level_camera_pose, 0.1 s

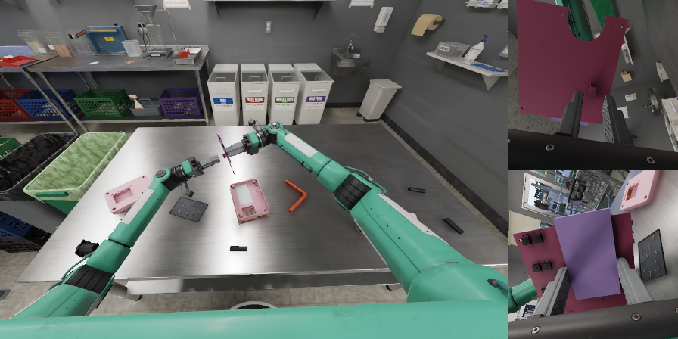R -102 448 531, -91 20 -36, -4 84 55, 56. L -155 479 525, 91 -20 36, -4 84 55, 24. Base. Camera 700, 0 72 70, 100 0 0
R475612383409520464496584555056 L461620381591480536496584555024 B500500500

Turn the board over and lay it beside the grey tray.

R475612383409520464496584555044 L466619383591480536496584555024
